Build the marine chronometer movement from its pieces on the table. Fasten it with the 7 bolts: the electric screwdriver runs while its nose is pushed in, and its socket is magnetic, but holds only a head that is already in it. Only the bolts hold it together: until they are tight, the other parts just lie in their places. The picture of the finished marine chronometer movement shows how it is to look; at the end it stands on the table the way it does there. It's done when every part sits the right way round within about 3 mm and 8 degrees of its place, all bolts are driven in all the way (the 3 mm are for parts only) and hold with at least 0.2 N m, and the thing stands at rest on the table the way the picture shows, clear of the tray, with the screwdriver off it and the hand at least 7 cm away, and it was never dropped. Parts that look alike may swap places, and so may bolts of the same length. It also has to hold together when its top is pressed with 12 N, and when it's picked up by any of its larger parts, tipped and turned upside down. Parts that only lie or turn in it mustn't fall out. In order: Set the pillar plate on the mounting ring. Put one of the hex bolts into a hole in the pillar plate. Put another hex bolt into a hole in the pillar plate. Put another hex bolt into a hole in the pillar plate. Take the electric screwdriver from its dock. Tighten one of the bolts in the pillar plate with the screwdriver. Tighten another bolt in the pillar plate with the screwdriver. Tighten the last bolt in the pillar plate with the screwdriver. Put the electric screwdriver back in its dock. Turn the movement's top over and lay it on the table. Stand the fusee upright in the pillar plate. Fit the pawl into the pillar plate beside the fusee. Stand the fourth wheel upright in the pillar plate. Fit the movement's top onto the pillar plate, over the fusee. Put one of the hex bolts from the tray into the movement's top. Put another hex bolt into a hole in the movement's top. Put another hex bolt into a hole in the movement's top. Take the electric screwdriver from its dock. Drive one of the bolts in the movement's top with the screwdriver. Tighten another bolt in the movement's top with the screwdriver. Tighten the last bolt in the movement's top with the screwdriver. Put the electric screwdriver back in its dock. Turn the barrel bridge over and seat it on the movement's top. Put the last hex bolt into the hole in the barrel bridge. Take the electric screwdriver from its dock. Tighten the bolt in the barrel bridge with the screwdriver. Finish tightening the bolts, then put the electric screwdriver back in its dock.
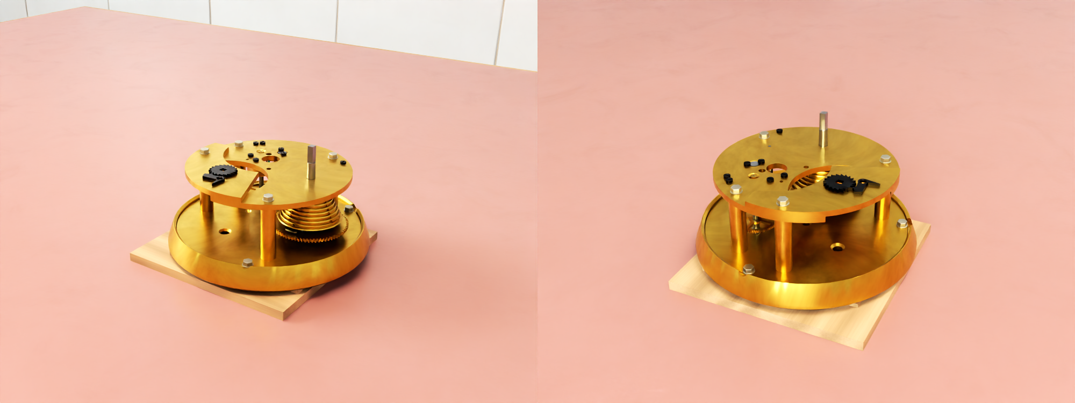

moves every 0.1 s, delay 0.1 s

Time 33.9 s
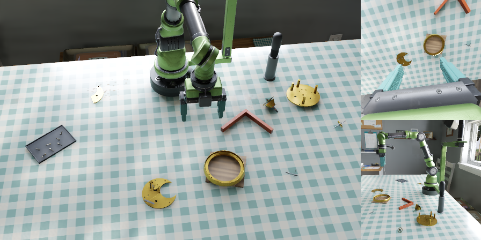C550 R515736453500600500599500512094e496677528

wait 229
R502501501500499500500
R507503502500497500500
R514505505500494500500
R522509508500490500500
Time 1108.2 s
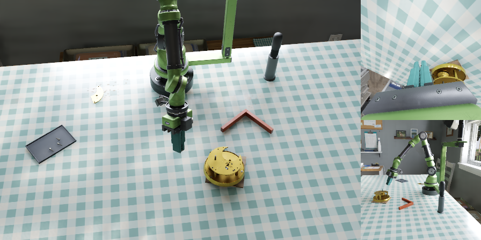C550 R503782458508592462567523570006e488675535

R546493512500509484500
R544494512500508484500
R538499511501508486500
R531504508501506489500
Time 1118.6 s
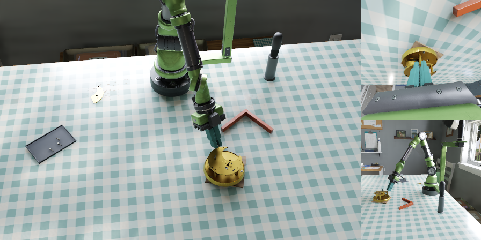C550 R529786464528587460583499556006e490676531

R500501500
R500502500
hold
R499502501
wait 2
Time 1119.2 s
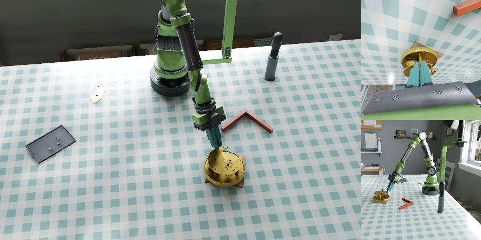C550 R529787464528587459583499556006e490676530

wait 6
R499501501
R499500501
hold
R500499499
hold
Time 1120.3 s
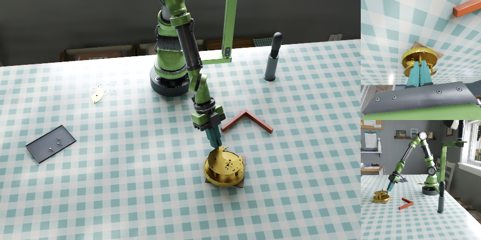C550 R529787464528587460583499556006e490676531

R499500499
R499501500
R500502500
hold
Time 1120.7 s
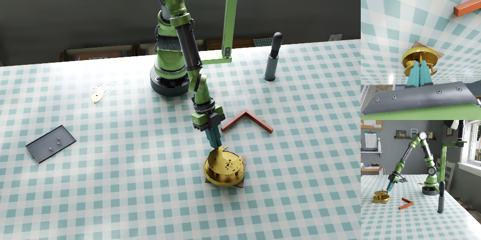C550 R529787464528587460583499556006e490676531

R500501500
R500501500
hold
hold
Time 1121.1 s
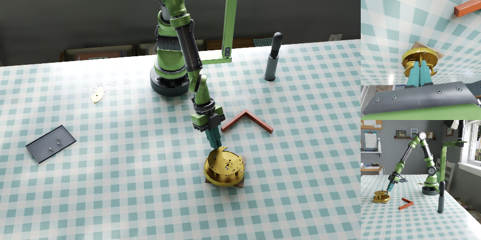C550 R529787464528587460583499556006e490676530

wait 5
R500501500
hold
R500502500
R500503500
hold
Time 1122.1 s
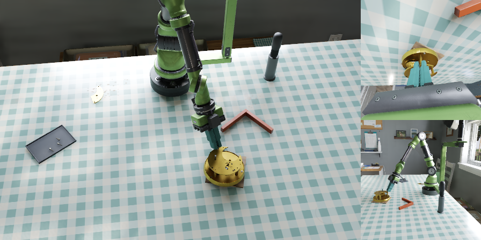C550 R529788464528587460583499556006e490677529

R500501499
hold
R500500500
hold
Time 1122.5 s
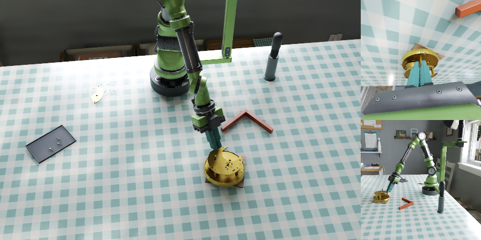C550 R529788464528587460583499556006e490677529

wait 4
R500500500500500500509
hold
R500500500500500500514
R500500500500500500507
R500500500500500500497
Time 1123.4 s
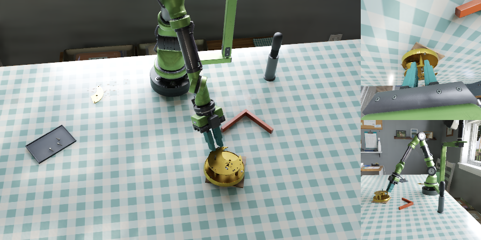C550 R529788464528587460583499556020e490677529

hold
hold
R500500500500500500509
R500500500500500500497
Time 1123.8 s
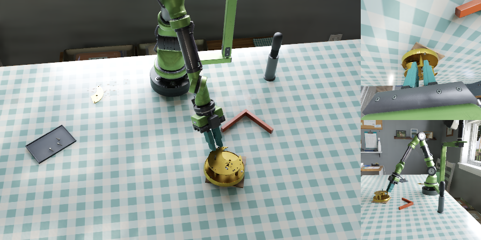C550 R529788464528587460583499556019e490677529

hold
hold
hold
hold
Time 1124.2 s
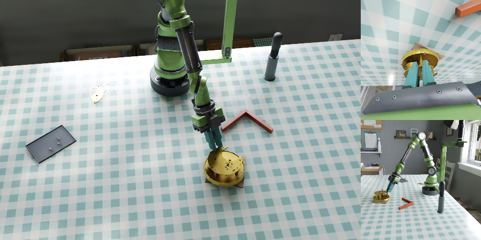C550 R529788464528587460583499556014e490677529

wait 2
R499498501
R498496502
R498493504
R498491505
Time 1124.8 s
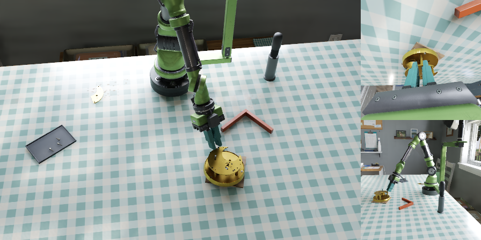C550 R528787464528587460583499556014e489676530

R497490504
R498491504
R498492503
R499495502
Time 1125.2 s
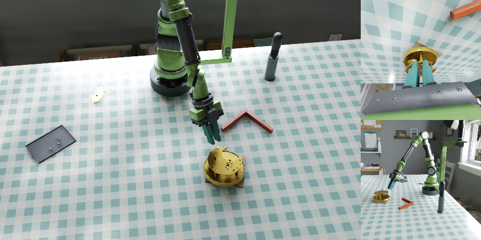C550 R527783466528587460583499556014e489675535

hold
hold
R500500500
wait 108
R498500499500501499500
R495500498501502498500
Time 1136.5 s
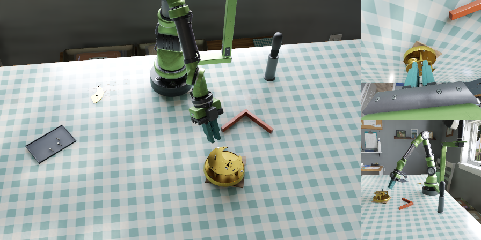C550 R527782466529587460583498555014e489674537

R491501496502505497518
R486502493503509495500
R480503491504511493500
R475503489504513491500
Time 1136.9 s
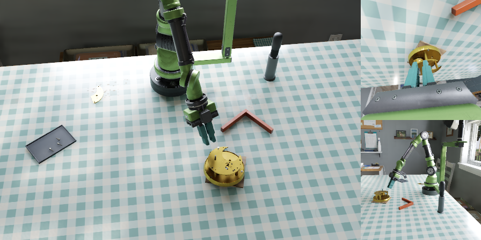C550 R522783464530587460588491547014e486675536

R473503489505515491500
R473503490506516491500
R472503491506515491500e486504495
R470504491505515490500
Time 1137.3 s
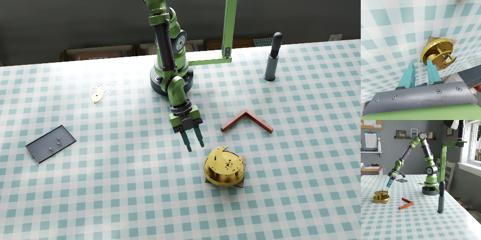C550 R510784460533586460594476525032e478676533

R470503491505515490500
R470503491506515491500
R470502492507515491500
R469502493507515491500
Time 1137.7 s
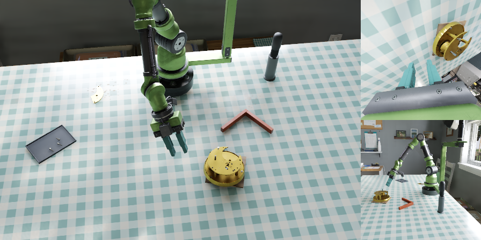C550 R497785456536584460592461501032e471679530

R468502494506515491500
R467503495506515491500
R467504495507515491500
R467504496507514491500
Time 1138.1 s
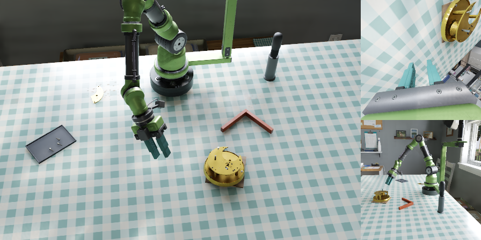C550 R483787453539583460583450476032e466681529

R467504497507514490500e491506493
R467503499507515490500
R468503499507515491500
R466503499507514491500
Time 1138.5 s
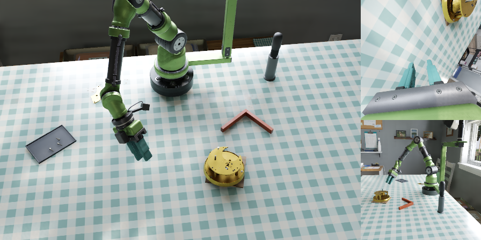C550 R467788452542581460565442451032e460685525

R466503499507514491500
R465503499508514491500e490510491
R465503501508514491500e494510488
R466503503508514491500
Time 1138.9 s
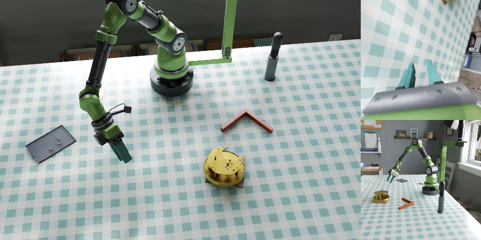C550 R451789452545580460544441432032e456689521

R466503504508514491500
R465504505508514491500
R464503507508514490500e487514493
R464503508508514490500
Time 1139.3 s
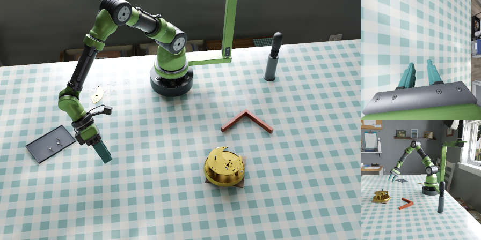C550 R436791454548578460520446418032e450695518

R465503507508514491500e488515492
R465503508509514491500
R466503509509513491500e488518491
R465503510509514491500
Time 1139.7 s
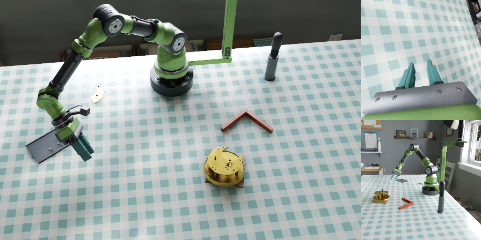C550 R423792457550577460497455411032e445700516

R466503511508514491500e486521493
R466503513509513491500
R467503513509513491500e485525494
R466503515509513491500e485528494
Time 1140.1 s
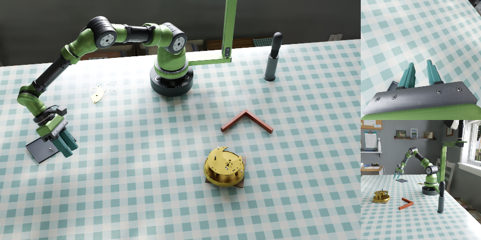C550 R408793462553575460474470408032e439709513

R466503516509513491500e484531496
R466503517509513491500e483533499
R470503516509513491500e482534503
R474503514508511492500
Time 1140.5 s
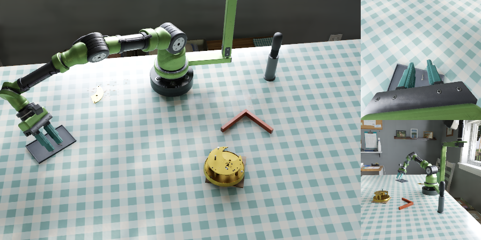C550 R391794470556573460451491414032e430727512

R479502511506508494500e485527509
R485502507504506496500
R492502503502503498500
hold
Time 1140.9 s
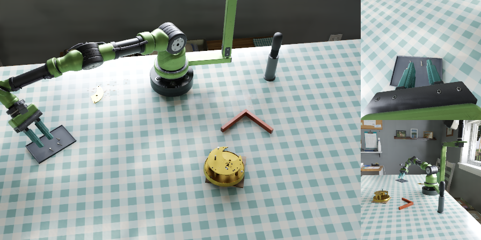C550 R385795473557572460443500418032e425735515

hold
hold
hold
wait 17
R500501500500501500500e502501496
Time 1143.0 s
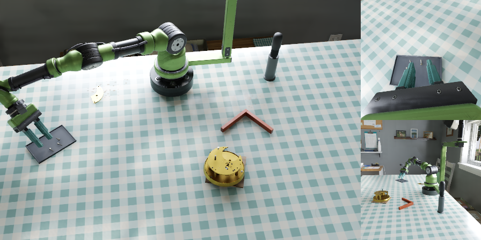C550 R384795473557572460443500418032e425736516

R501501500500501500480
R502501499500501500500
R501502499500501500500
R502502499500502500500
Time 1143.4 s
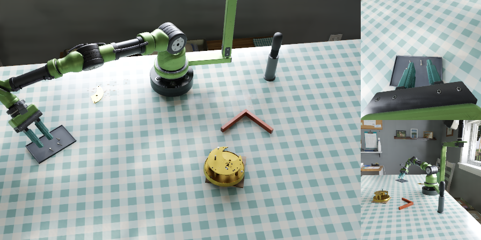C550 R385796473556572459441500419026e426735515

R503503499
R502502498500502500500
R502503498
R503503498500502500500
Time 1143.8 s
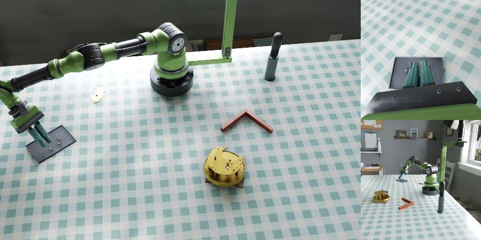C550 R386797473555572458439500421012e427734513

R504504498
R504505497
R504506497
R504506497
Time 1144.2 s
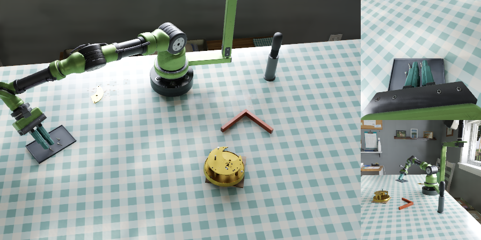C550 R388799471554572457438500421012e428733511

R503505498
R502504499
R501502499
hold
R501502499500500500488
hold
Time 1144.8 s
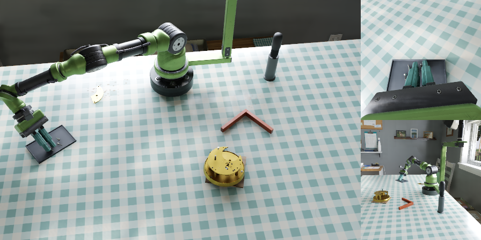C550 R388800471554572457438500422012e429734510

hold
hold
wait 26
R501501500
R501499500501500500500
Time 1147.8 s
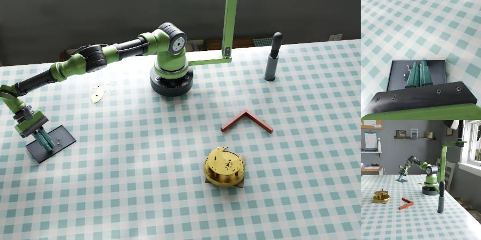C550 R389800471554572457438500422006e429734510

R503495499
R507491495503502499500
R512490490506503498500
R520491485509505498500
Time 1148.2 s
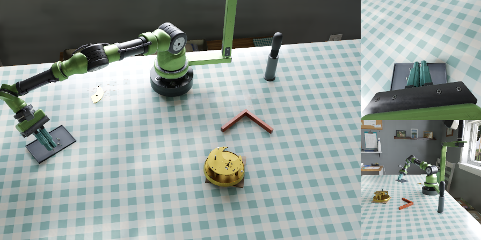C550 R391798469554573458436503423006e431731509

R527492481512506497500e527488476
R532494478514507497500
R536495477515508497500
R538496479516509497500
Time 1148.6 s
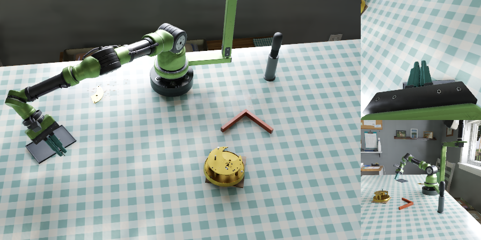C550 R405795459553579468429522433006e446725497

R538495480516509498500
R539495480515509498500
R540494480515509498500
R540495482515509498500e537500485
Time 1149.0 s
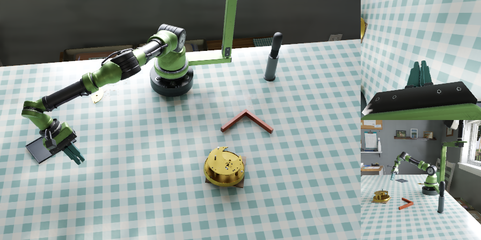C550 R422792451552583480421537451006e462722489

R540495484515509499500
R541496485515509500500
R541495486515509500500
R541496487515510500500
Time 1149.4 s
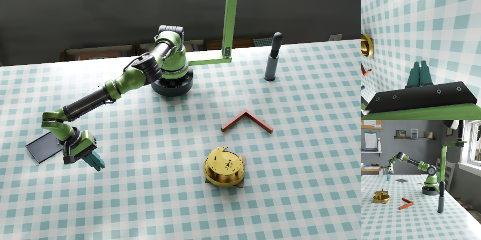C550 R440790444550586492416546472006e478722485

R541496488515510500500
R542495489515510501500
R542495491515510502500
R543495492515510502500e531507498
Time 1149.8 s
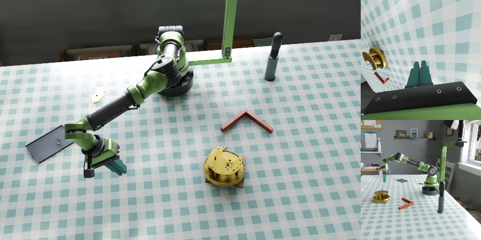C550 R459788440548588504412548497006e492723483

R544494493515510502500
R543494494515509502500
R542495496514510503500
R542495497514510504500
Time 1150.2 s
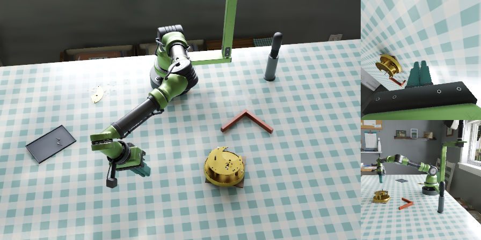C550 R475786437546587516412544517006e501725483

R543494497514510504500
R544494498515510504500e516498505
R544494500515509504500e512493506
R544493500514509505500e510493506
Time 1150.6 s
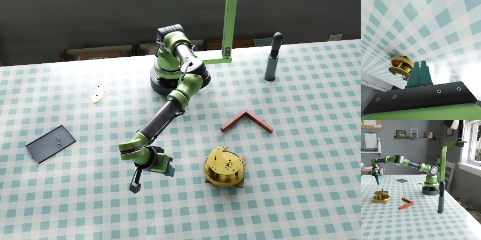C550 R497783436543585530414529541006e511725486

R543493500514510506500e508494505
R542494503514510506500
R540496505513509505500e509499504
R535501506511507505500
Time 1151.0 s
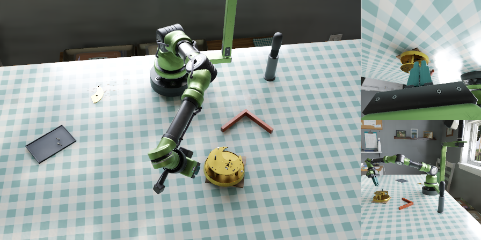C550 R515781438541582541419511558006e515724488

R528504507509506504500
R521508507506504503500
R514509505504502502500
R508509503
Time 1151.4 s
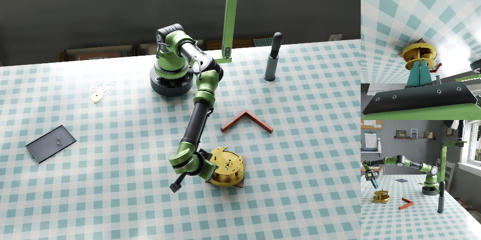C550 R524783440539580546422502563006e519726489

R503507502500501500500
hold
hold
R500500500
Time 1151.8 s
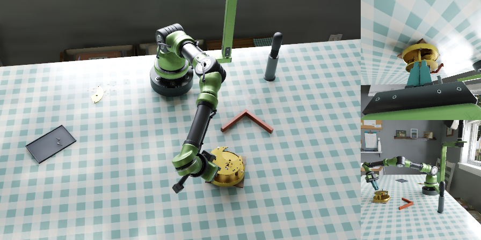C550 R526785441539580546423501564006e522727489

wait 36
R500501500
R500501499
R500502499
R500502499
R499502500501499500500
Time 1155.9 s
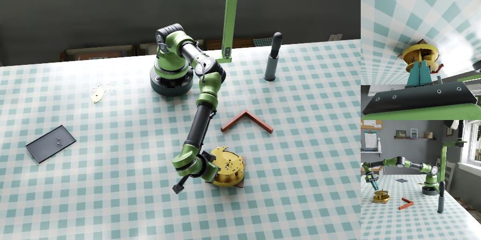C550 R526786441539580546423501564006e521728489

R499502500
R500502500500500500500
R501502499
R500503500
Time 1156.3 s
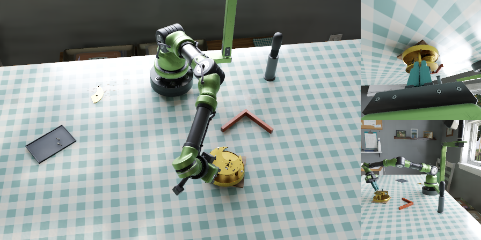C550 R525786441539579547422500563006e521728488

hold
hold
hold
hold
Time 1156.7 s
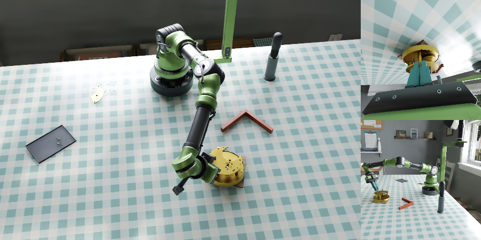C550 R526786441539579547423501563006e521728488

hold
hold
hold
hold
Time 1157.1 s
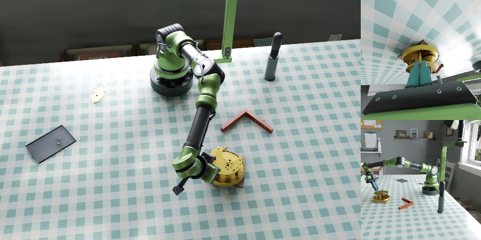C550 R526786441539579547423501563006e521728488

hold
R500502500
R500501500
hold
